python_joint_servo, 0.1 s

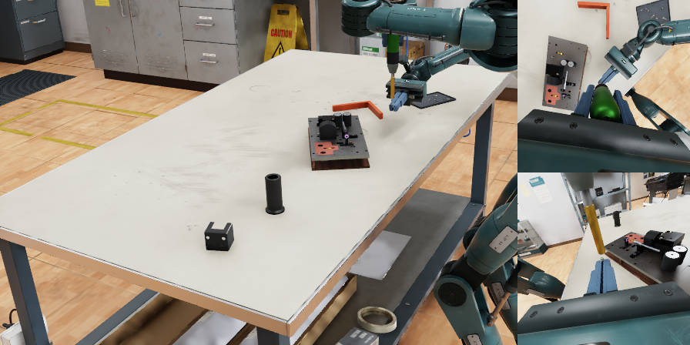R joints 41 50 -72 93 -31 45 -105, 408 -69 110, -1 98 -21, 100 1 0, 2. L joints 94 11 -80 98 -91 87 -153, 416 -69 299, 12 -22 -97, -86 -50 1, 34. Torso joints 407. Base. Camera -280 1661 776, 51 -75 -42, -84 -53 -7
right.servo_j([0.708, 0.866, -1.261, 1.618, -0.540, 0.793, -1.828])
right.gripper.move(0.002)
left.servo_j([1.642, 0.196, -1.400, 1.705, -1.592, 1.517, -2.666])
left.gripper.move(0.034)
torso.move(0.407)
base.move(0.000, 0.000, 0.000)

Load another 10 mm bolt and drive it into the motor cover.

right.servo_j([0.708, 0.866, -1.261, 1.619, -0.541, 0.792, -1.828])
right.gripper.move(0.000)
left.servo_j([1.630, 0.213, -1.408, 1.734, -1.603, 1.508, -2.654])
left.gripper.move(0.000)
